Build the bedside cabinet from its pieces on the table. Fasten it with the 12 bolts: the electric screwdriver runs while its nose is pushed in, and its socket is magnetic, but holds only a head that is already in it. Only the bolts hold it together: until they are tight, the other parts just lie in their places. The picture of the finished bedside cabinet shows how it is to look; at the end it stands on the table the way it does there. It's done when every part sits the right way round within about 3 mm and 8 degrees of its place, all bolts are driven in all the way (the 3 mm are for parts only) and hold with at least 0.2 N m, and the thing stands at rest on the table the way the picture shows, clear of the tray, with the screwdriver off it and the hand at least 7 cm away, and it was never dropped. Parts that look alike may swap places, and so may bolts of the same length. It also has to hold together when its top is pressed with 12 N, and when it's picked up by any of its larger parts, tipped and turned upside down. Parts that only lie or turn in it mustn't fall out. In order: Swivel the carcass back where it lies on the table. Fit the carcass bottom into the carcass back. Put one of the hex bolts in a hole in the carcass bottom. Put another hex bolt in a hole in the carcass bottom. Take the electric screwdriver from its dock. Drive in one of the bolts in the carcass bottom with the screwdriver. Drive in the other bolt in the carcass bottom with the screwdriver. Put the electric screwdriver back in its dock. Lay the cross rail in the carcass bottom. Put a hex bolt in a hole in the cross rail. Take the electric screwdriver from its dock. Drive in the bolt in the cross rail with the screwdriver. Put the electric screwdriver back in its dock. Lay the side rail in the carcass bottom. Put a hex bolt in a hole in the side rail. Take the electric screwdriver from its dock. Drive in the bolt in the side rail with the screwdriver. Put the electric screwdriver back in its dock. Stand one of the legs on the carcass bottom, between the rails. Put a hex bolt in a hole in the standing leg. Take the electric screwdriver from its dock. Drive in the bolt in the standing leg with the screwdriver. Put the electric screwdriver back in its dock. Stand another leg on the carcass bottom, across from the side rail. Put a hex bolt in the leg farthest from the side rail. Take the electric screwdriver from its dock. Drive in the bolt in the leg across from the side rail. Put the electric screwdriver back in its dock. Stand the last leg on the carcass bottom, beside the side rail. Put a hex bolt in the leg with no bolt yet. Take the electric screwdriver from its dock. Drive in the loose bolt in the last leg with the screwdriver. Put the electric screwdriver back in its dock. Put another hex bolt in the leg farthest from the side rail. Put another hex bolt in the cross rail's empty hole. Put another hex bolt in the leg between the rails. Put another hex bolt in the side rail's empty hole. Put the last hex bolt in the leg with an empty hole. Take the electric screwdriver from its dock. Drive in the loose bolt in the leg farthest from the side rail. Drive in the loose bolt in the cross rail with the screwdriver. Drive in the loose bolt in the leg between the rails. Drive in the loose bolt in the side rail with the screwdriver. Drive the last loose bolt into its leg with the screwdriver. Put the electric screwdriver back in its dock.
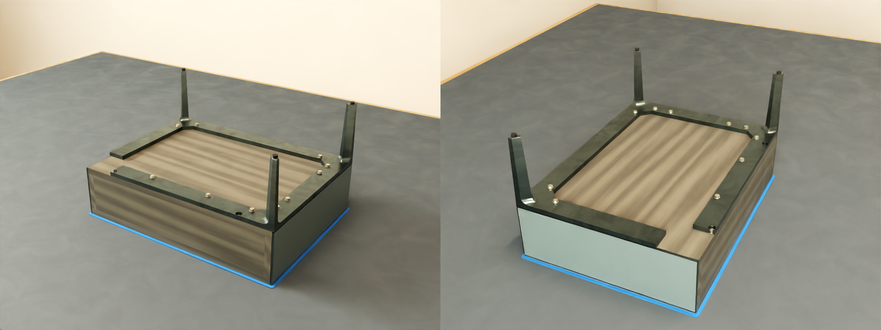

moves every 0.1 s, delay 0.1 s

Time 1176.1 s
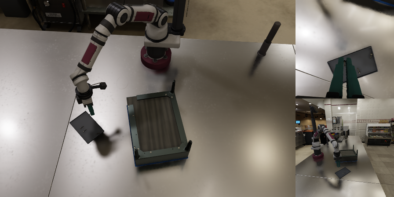C557 R439765398507600496527494404006

R526495488501511484500
R526495488501511485500
R526494487501510484500
R527493486502510484500
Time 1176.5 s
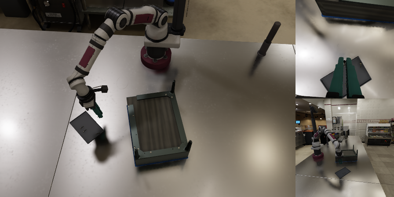C557 R448763394525597495511492401006

R529491486501510484500
R530490486501509483500
R529490486501509483500
R528491486501509483500
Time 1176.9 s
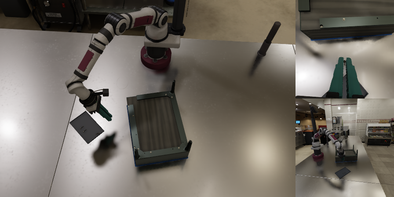C557 R460760388545589493496494400006

R527490484501508482500
R525488483500507482500
R525488483500507482500
R525488483500507482500
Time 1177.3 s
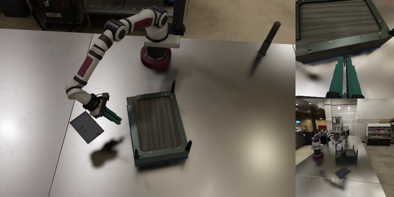C557 R473754380567574487483499402006

R524489484501506482500
R522489485500506482500
R520490485500505482500
R517491486500505482500
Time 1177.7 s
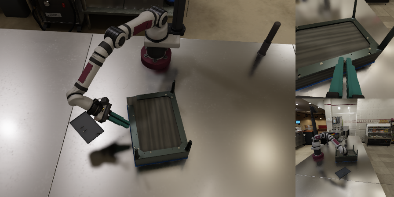C557 R483749374582555482475505403006

R514495488500504484500
R510500490500503487500
R506505493500502491500
R503508495499502495500
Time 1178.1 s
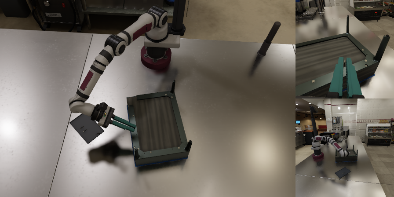C557 R488748369590537478472512405006

R501508497
R500507497
hold
hold
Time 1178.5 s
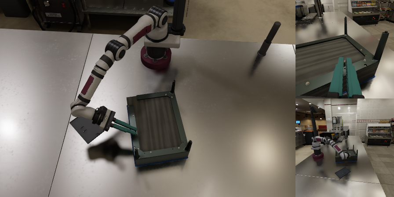C557 R489751368591534477471512405006

hold
hold
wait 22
R501502501
R501503501
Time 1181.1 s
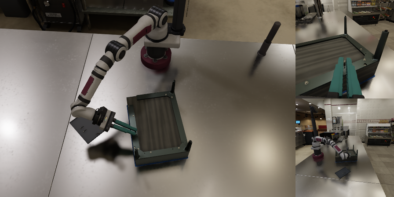C557 R489751368591534477471512405006

R501504501
R500505500
R500505500
R500504500
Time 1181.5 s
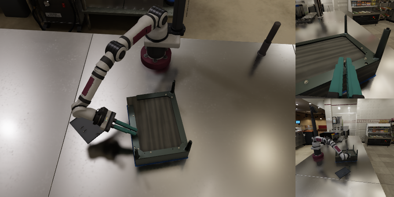C557 R489753368591534477471512405006

hold
hold
R499501501
hold
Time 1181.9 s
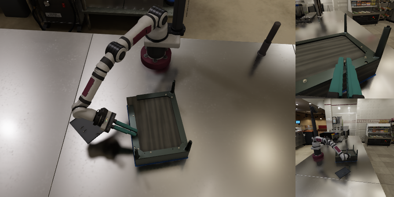C557 R489754368591534476471512405006

hold
R500500500
hold
hold
hold
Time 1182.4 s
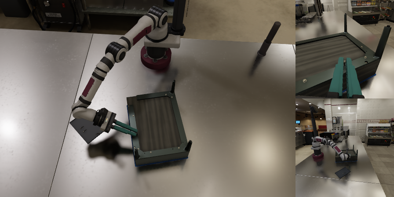C557 R489754368591534477471512405006

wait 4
R499500501
hold
hold
R500501501
R500502501
R500503501
R499503501
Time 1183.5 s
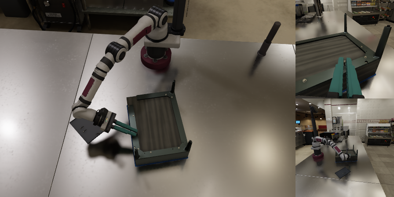C557 R489754368591534476471511405006

R499503501
R499503501
hold
hold
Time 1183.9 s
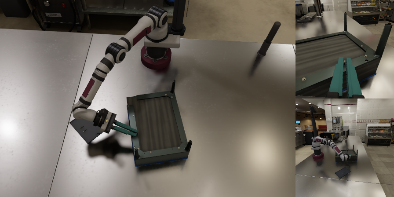C557 R489755368591534476471512405006

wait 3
R499501501501500500514
R499501501501500500507
hold
hold
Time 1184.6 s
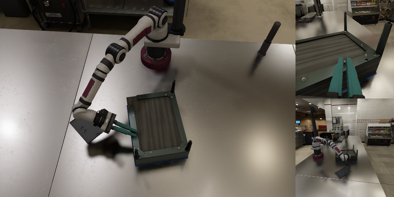C557 R489756368591534477471512405013

R500500500
hold
hold
hold
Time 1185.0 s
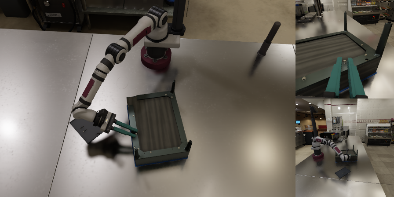C557 R489756368591534477471512405013

hold
hold
hold
hold
hold
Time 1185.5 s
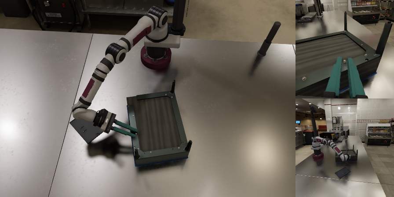C557 R489756368591534477471512405013

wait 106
R500499500
R501496500
R501493501
R501488501501499501500
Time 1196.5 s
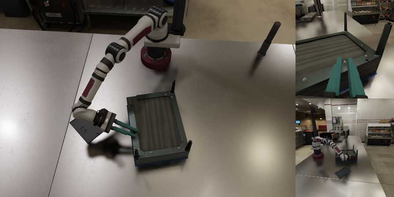C557 R489754368591534477471512405013

R500484502502500502500
R498481504505500505500
R496481506508500507500
R494484508510500510500
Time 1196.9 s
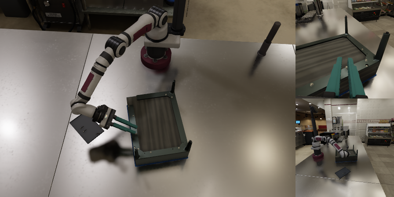C557 R489747370589541479470517406013

R491488510512501512500
R488493512513501514500
R487497513513501514500
R485501513512502515500
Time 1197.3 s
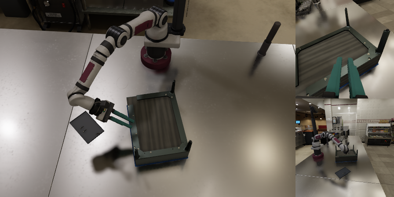C557 R484744374579560486464527411013

R484504512511502515500
R482506512511502516500
R480508513511503517500
R477509513509504517500
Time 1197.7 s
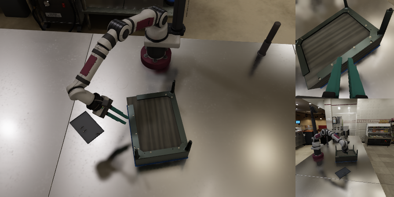C557 R476746380563578494454531417013

R476511512508504517500
R474512510508504518500
R473514509507504518500
R471517507505504519500
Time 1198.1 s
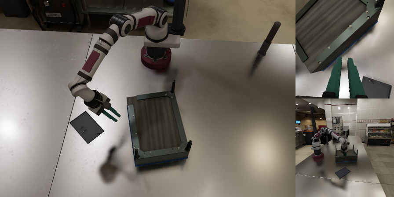C557 R465751384541591500441527424013

R470520506504504519500
R469526505502504519500
R470530504501505518500
R475531504500504517500
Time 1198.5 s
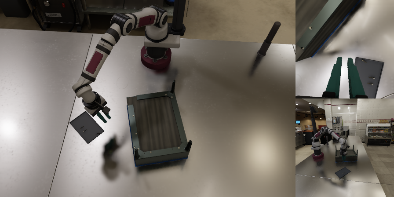C557 R453761386517599502431513429013

R480528503500503515500
R485522501499502510500
R490515500499501506500
R495508500499501504500
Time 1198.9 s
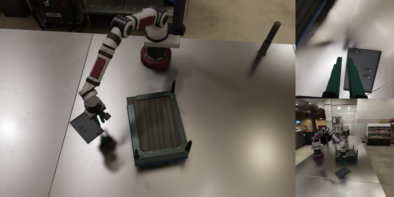C557 R446771387502600501428502431013

hold
hold
hold
hold
hold
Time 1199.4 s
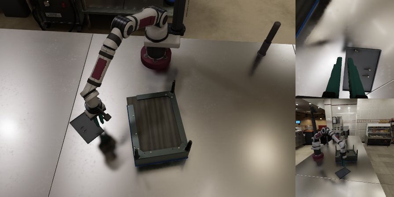C557 R446771387500600501427500431013

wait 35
R500502500
R499505499
R499509499
R499513500
R499514500
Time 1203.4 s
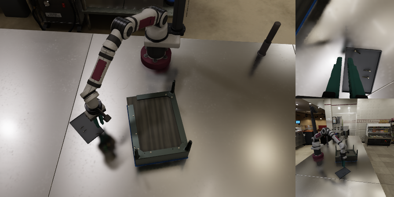C557 R445774387500600501427501431013

R499510500
R500506500
hold
hold
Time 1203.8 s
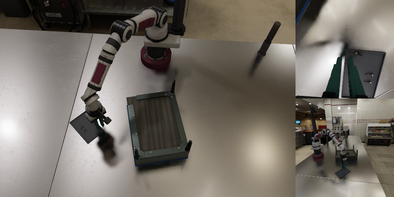C557 R445778387500600501427501431013

hold
R500500500500500500487
hold
hold
hold
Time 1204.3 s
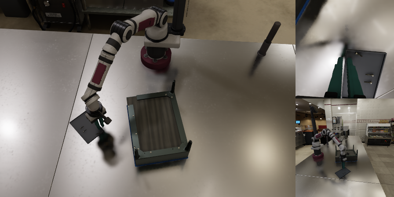C557 R445778387500600500427500431003

hold
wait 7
R501500501500500500500
R503500503500499500500
R505500505501497500500
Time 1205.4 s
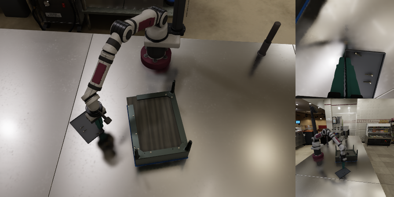C557 R445778387499600500428500430003

R508500507501496499500
R512500509500494499500
R516501512501492499500
R519500515501491499500
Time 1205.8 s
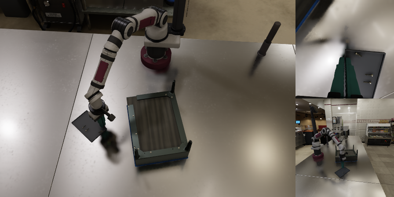C557 R449778390499600500435499424003

R521500518501489498500
R520500518501489499500
R519501517502490499500
R516501515502491499500
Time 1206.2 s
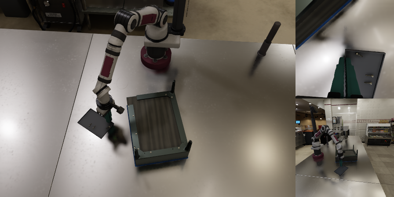C557 R456778397499600500447499415003

R514501513502493499500
R511501511501495499500
R509501508501496499500
R506501505
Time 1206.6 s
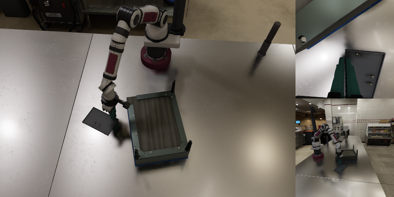C557 R460778400499600500455500411003

hold
R502501502
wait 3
R501501501500500499515
R499501501500500500508
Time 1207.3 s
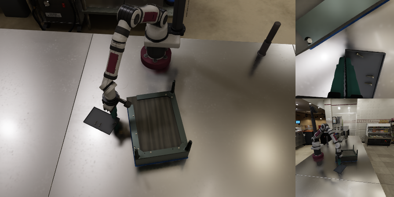C557 R461778401499600500455500410003

R498500501
hold
hold
hold
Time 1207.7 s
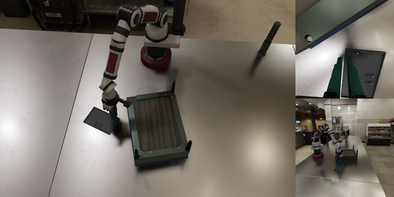C557 R460778401499600501455500410011

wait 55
R500497500
R500494500
R500490499500498500500
R499486498500495500500
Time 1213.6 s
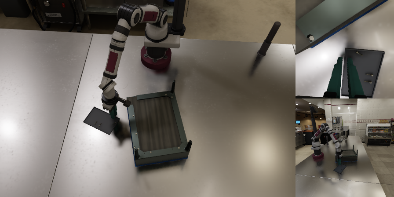C557 R460776401499600500456500410011

R497486496500491500500
R496489496500488500500
R494492495500484500500
R492494495500482500500
